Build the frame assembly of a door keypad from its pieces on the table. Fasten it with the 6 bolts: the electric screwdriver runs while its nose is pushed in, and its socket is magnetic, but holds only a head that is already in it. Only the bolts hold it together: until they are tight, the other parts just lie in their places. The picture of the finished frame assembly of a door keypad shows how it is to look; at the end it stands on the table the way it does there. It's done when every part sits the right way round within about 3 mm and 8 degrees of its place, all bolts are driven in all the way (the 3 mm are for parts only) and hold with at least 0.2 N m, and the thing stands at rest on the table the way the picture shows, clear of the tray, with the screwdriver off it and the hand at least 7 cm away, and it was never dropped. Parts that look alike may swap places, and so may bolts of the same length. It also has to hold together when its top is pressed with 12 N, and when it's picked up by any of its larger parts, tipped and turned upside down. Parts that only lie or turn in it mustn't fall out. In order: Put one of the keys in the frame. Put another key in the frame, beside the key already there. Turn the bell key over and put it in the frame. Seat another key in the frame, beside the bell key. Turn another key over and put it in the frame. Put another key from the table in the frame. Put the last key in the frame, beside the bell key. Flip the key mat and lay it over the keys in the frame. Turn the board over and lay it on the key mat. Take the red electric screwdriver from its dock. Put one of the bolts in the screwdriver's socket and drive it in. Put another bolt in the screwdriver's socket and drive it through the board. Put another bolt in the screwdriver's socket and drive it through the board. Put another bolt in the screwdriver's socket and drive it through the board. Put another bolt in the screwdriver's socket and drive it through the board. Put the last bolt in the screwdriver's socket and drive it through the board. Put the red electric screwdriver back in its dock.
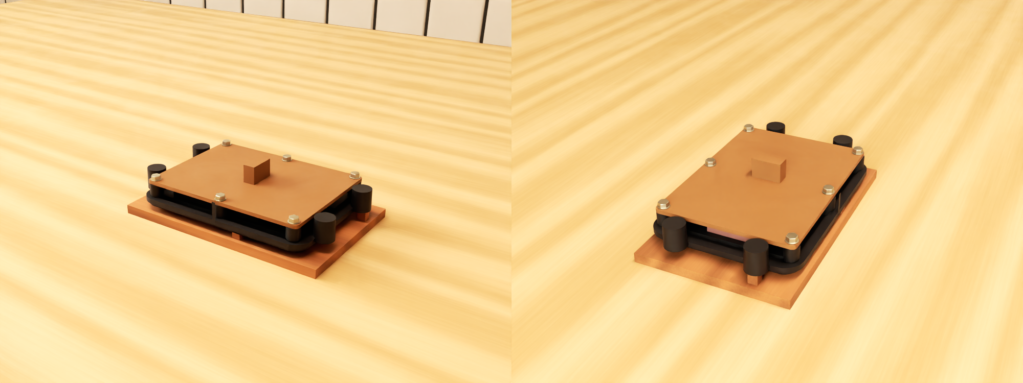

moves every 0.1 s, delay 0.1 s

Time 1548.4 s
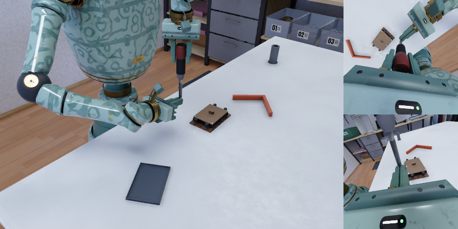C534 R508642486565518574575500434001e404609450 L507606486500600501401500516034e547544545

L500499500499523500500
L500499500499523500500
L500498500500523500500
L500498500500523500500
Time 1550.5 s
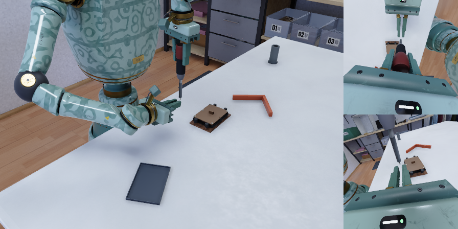C534 R505642482565518574575500434008e402608450 L508606486500600501438499578034e546541546

R496501496 L504500502500495500500
L508501503500489500500
L513504504500482500500
L517506505500475500500e511510509
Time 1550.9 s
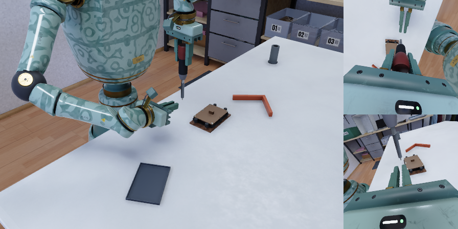C534 R503643480565518574575500434008e400608450 L510607486500600501429499571034e547541546

L522507505500469500500
L524507505500466500500
L525507505500465499500
L524507505500465499500
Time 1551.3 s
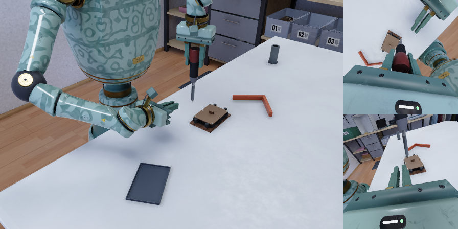C534 R503643480565518574575500434008e400608450 L520611488499600501405499532034e553545551

L524507505500465500500
L525508506500466500500
L525508506500466500500
L524508506500466500500
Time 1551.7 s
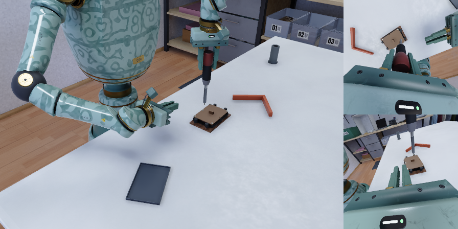C534 R503643480565518574575500434008e400608450 L530615490499600501402499481034e557549556

L524507505500465499500
L522509504500468499500
L518512503500474500500
L513514503500481500500
